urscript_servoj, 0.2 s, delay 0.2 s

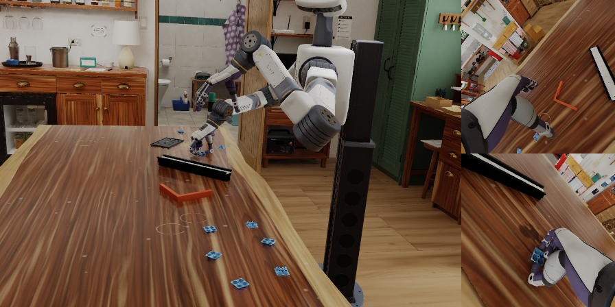R joints 39 49 -64 110 39 -53 27, 500 -148 -3, -1 0 -100, 83 55 -1, 22, tips 16 21 106, 17 73 107, 6 43 73, -10 40 65, -22 39 59. L joints 5 72 29 139 77 -99 38, 381 356 306, 0 0 -100, -100 0 0, 96, tips 15 12 123, 21 -106 124, 4 -106 125, -13 -107 122, -28 -104 102. Torso joints 661. Base. Camera 229 1787 574, 7 -96 -28, -99 -9 5
servoj([0.6788, 0.8542, -1.1217, 1.9286, 0.6870, -0.9193, 0.4748]) # right
rq_move(198) # right
set_thumb([0.016, 0.021, 0.106]) # right
set_index([0.017, 0.073, 0.107]) # right
set_middle([0.006, 0.043, 0.073]) # right
set_ring([-0.010, 0.040, 0.065]) # right
set_little([-0.022, 0.039, 0.059]) # right
servoj([0.0923, 1.2501, 0.5148, 2.4199, 1.3438, -1.7332, 0.6662]) # left
rq_move(0) # left
set_thumb([0.015, 0.012, 0.123]) # left
set_index([0.021, -0.106, 0.124]) # left
set_middle([0.004, -0.106, 0.125]) # left
set_ring([-0.013, -0.107, 0.122]) # left
set_little([-0.028, -0.104, 0.102]) # left
set_torso([0.661])
set_base([0.000, 0.000, 0.0000])

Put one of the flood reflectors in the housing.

servoj([0.6799, 0.8539, -1.1219, 1.9281, 0.6880, -0.9201, 0.4741]) # right
rq_move(222) # right
set_thumb([0.017, 0.029, 0.105]) # right
set_index([0.017, 0.066, 0.106]) # right
set_middle([0.006, 0.043, 0.069]) # right
set_ring([-0.010, 0.040, 0.061]) # right
set_little([-0.020, 0.039, 0.055]) # right
set_base([0.000, 0.000, -0.0003])
